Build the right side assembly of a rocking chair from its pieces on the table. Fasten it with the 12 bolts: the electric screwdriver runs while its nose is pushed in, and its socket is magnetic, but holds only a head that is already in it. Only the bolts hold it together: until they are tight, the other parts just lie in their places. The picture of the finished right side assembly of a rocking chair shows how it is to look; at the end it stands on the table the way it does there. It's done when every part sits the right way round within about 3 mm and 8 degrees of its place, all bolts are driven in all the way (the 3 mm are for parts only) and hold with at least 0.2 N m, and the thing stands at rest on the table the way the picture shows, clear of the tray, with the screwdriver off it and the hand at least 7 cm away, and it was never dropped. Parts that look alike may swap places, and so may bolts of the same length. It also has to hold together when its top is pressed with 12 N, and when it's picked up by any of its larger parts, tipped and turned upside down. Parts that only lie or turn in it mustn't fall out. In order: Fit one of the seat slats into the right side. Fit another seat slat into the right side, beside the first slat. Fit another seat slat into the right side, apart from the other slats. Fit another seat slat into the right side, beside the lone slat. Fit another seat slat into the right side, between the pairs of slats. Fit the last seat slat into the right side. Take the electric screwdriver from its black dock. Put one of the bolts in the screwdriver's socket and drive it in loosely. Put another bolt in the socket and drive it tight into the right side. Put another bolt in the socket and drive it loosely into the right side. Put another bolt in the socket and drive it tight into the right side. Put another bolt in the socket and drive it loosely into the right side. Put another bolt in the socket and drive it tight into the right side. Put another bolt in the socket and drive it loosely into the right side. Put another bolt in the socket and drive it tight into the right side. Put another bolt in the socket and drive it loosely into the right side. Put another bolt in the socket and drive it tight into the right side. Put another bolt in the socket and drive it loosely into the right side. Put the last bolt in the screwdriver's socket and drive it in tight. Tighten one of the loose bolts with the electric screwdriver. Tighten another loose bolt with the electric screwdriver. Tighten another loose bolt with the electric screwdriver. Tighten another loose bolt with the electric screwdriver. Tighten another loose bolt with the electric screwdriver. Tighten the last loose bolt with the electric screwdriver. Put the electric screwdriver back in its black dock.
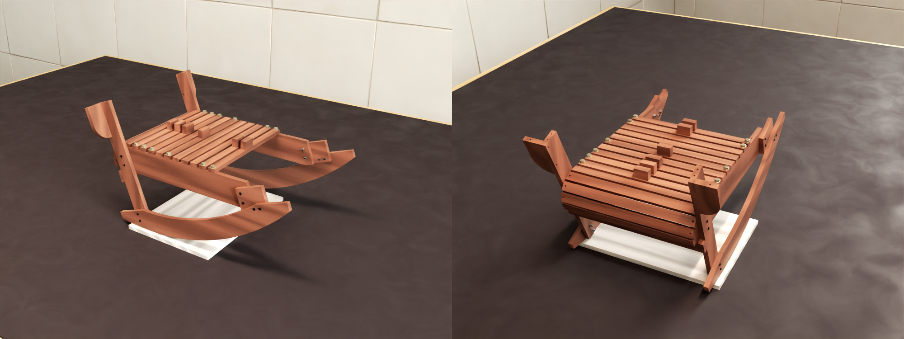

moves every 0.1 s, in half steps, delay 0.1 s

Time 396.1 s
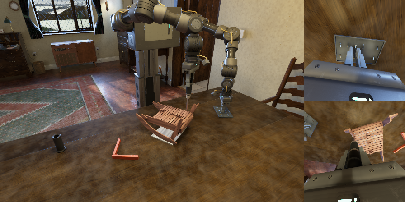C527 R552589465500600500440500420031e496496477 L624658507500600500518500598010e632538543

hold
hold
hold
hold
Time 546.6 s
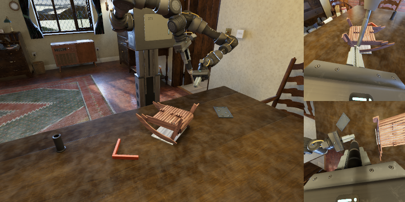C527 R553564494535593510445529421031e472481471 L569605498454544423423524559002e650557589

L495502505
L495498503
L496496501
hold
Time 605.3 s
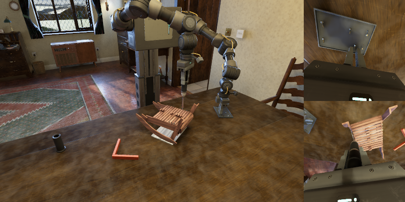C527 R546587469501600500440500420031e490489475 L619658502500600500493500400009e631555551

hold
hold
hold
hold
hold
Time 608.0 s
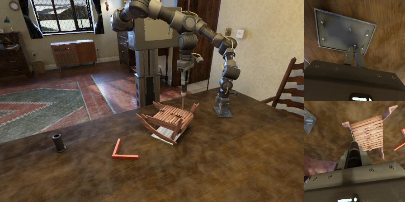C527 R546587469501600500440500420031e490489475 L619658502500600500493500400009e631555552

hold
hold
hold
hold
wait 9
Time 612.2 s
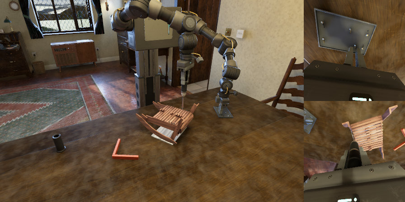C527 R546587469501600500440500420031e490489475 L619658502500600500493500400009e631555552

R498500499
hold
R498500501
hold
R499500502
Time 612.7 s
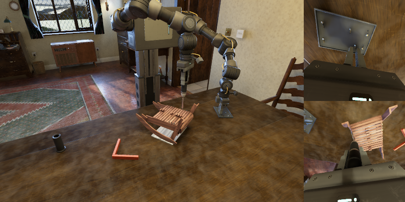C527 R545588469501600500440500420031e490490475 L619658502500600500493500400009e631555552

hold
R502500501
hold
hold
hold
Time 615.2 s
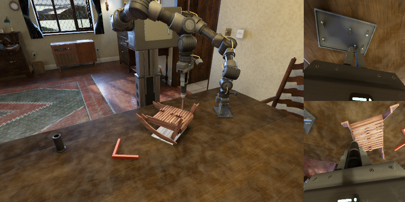C527 R545589469501600500440500420031e490491474 L619658502500600500493500400009e631555552

R500500500
hold
hold
R500498500
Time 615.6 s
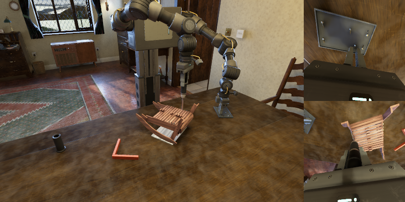C527 R545590469501600500440500420031e490491474 L619658502500600500493500400009e631555552

R499500502
R499502502
hold
R500502500
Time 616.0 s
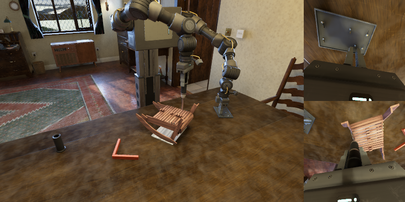C527 R545590469501600499440500420031e490491474 L619658502500600500493500400009e631555552

hold
hold
hold
hold
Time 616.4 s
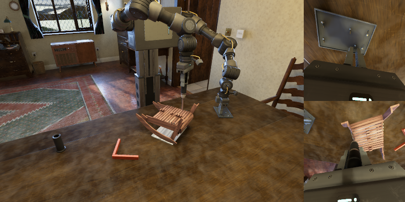C527 R545590469501600500440500420031e490491475 L619658502500600500493500400009e631555552

hold
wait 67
R499504502
R499504504
hold
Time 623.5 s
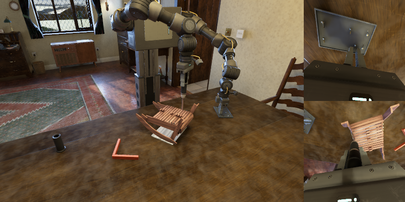C527 R545590469501600500440500420031e490491475 L619658502500600500493500400009e631555552

R501502502
R501500502
hold
R499502502502500501500
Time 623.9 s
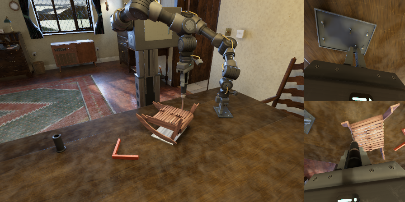C527 R545590469500600499440500420031e491491475 L619658502500600500493500400009e631555552

hold
R498502499
hold
R499502498
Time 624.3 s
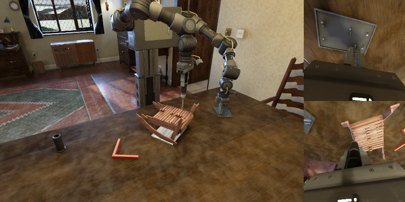C527 R546590469500600499440499420031e491491475 L619658502500600500493500400009e631555552

hold
hold
hold
hold
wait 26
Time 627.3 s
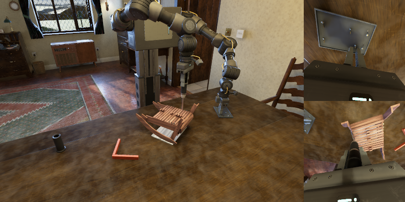C527 R545590469500600500440500420031e490492475 L619658502500600500493500400009e631555552

hold
hold
hold
hold
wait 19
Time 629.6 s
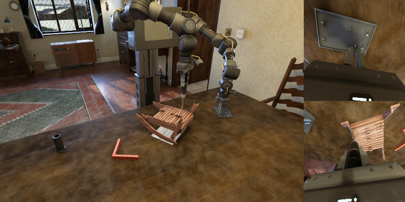C527 R545590469500600500440500420031e490492475 L619658502500600500493500400009e631555552

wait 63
L501504498
L499508496
R498504499 L499508498
R498506499 L498508499
R498508499 L500506500
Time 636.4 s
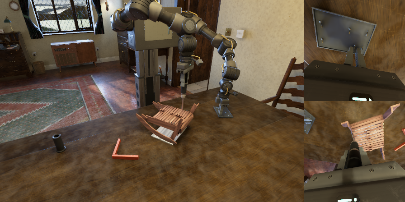C527 R545590469500600500440500420031e490492475 L619659502500600500493500400009e630555551

L500506500
R500506500 L502506501
L500506500
L500506500
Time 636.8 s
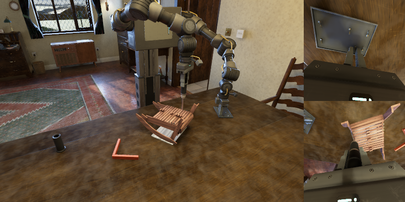C527 R545591469501600500440500420031e490492474 L619660502500600500493500400009e630556551

R500506500 L498504499
hold
L498502499500500500491
hold
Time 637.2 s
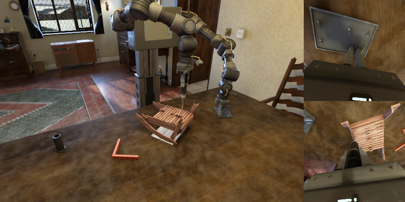C527 R546591469500600500440500420031e491492475 L619661502500600500493500400009e629556551

L499502498500500500500
hold
hold
R498506499
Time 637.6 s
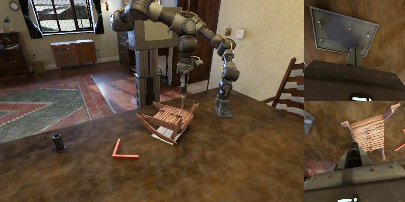C527 R546591469500600500440500420031e491492475 L619661502500600500493500400002e629556551

L500502500
hold
L500500500
L501496498
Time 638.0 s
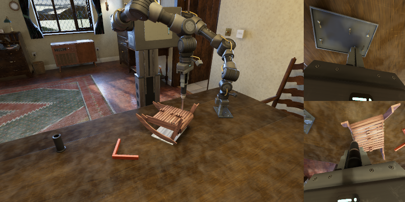C527 R545591469501600500440500420031e490492474 L618661502500600500493500400002e629556551

L501492498
L501486498
R498506499 L500484500
hold
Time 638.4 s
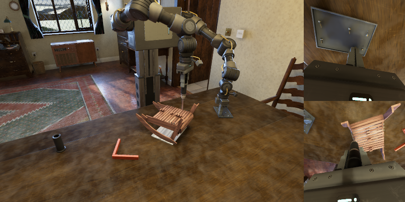C527 R545591469501600500440500420031e490492474 L618660502500600500493500400002e630556551

hold
L500500500
hold
hold
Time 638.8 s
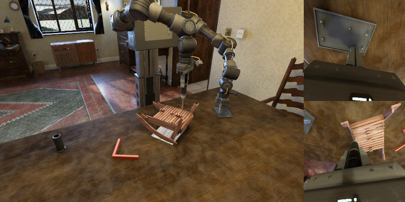C527 R545591469501600500440500420031e490492474 L618658502500600500493500400002e631555551

hold
hold
R498506499
hold
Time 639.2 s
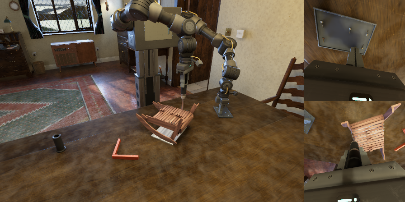C527 R545591469501600500440500420031e490492474 L619658502500600500493500400002e631555551

R498506499
hold
hold
R500506500
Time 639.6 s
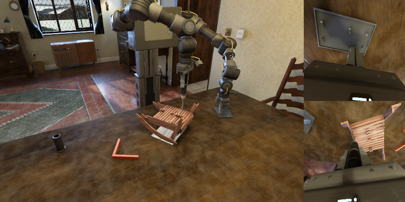C527 R545591469501600500440500420031e490493474 L619658502500600500493500400002e631555551

hold
hold
hold
hold
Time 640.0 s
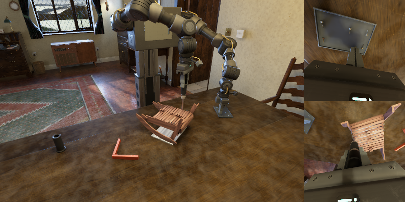C527 R545592469500600500440500420031e491493474 L619658502500600500493500400002e631555551

R498506499
hold
hold
R498506499
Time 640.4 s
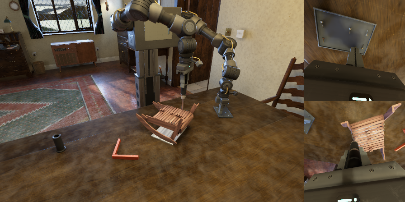C527 R545592469501600500441500419031e491493474 L618658502500600500493500400002e631555551

hold
R500508500
hold
hold
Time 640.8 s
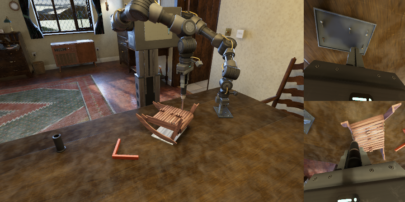C527 R545592469501600500441500420031e491493474 L619658502500600500493500400002e631555551

hold
hold
hold
hold
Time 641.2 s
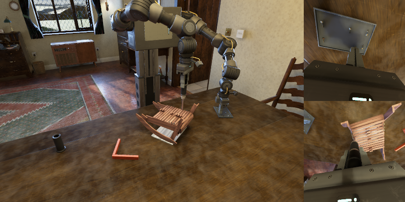C527 R545592469500600500440500420031e491493474 L618658502500600500493500400002e631555551

hold
hold
hold
hold
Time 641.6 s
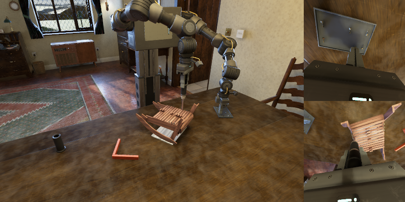C527 R545592469500600500440500420031e491493474 L618658502500600500493500400002e631555551

hold
hold
hold
hold
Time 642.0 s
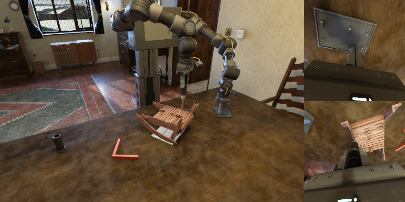C527 R545592469500600500440500420031e491493474 L618658502500600500493500400002e631555551

hold
hold
hold
hold
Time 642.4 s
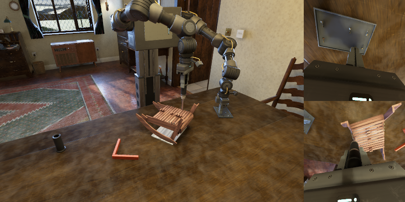C527 R545592469500600500440500420031e491493474 L618658502500600500493500400002e631555551

hold
hold
hold
hold
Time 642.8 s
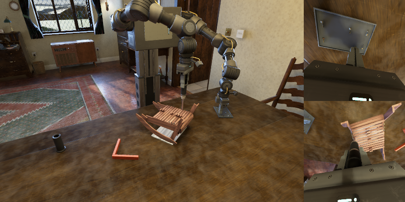C527 R545592469500600500440500420031e491493474 L618658502500600500493500400002e631555551

hold
hold
hold
hold
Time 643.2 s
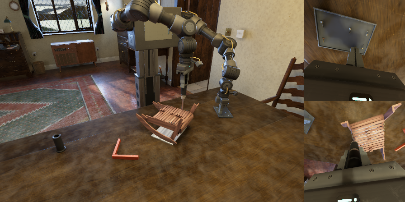C527 R545592469500600500440500420031e491493474 L618658502500600500493500400002e631555551

hold
hold
hold
hold
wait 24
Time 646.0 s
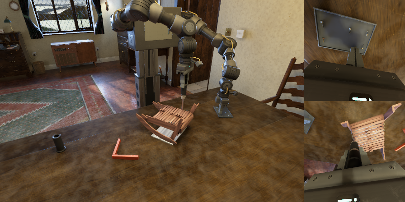C527 R545592469500600500440500420031e491493474 L618658502500600500493500400002e631555551

hold
hold
hold
hold
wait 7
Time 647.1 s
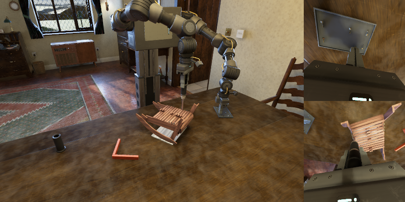C527 R545592469500600500440500420031e491493474 L618658502500600500493500400002e631555551

hold
R498504499 L500498500
R500500500 L498484499500502500500
R497496497501500498500 L492470498498508501500
R479498492504500487500 L478462496488528505500
R462502487508500473500 L463460498481548509500
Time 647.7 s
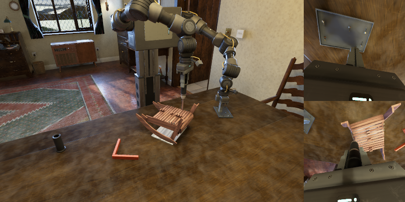C527 R545591469501600500441500420031e490492474 L618655502500600499491499400002e632553552

R452504485509500467500 L451454497473560509500
R452508486509500467500 L446450493467566507500
R454512485511500468500 L446450493463570504500e541472547
R456514486511500470500 L448452494462570502500
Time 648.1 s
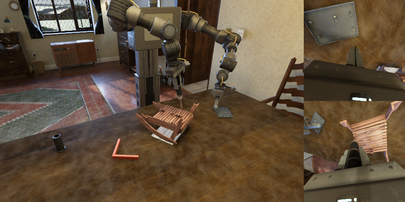C527 R536592466525596507443520420031e467496465 L608645501490598481449478417002e641548560

R458516488510500472500 L448450494461568499500
R461516489508500473500 L446448493457566496500
R476510495504500485500 L446446491455564491500
L448448494454562487500
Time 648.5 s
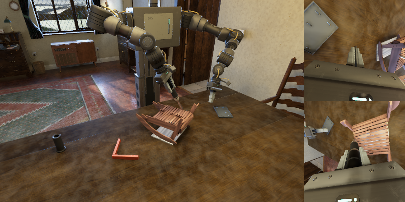C527 R528595464545588513450537422031e443505462 L597634499478590461417462459002e648544569

R501496502 L450448494452560485500
R504492501 L452448495451558482500
R500484500 L448444494448556479500
R492476498 L445444495446552477500e507508527
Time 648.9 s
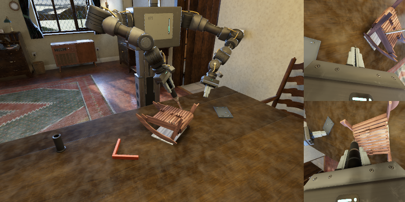C527 R528595464545589513449537422031e441505462 L586623498468577444406468510002e651544576

R483468493e482474503 L445444495445548472500
R481454493 L445444497444546470500
R484430498499500502500 L451446499444542470500
R493414509499500504500 L457452498448536471500
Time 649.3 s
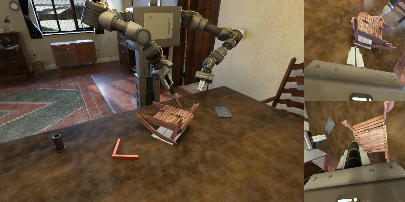C527 R525587463545588513449537422031e438500463 L575612497460560430412498548002e652546580

R520414533498500506500 L469462500460526478500
R546430557498500506500e551442510 L477476500475516487500
R564444570498500508500 L490490499488508492500
R569450573498500506500
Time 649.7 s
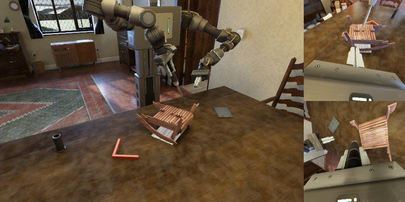C527 R530572470541590512448534422031e441489465 L569605497455547424423523559002e651550583

R569454573498500506500 L502500501498500499500
R565458572498500506500
R559460571
R553466563499500504500e571466528
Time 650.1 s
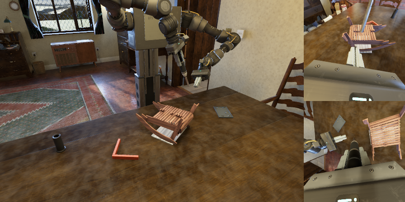C527 R542564483537592510446530421031e458480468 L569605497456547424423524559002e651551583

R540486542
R530506527
R519518514
R511520505
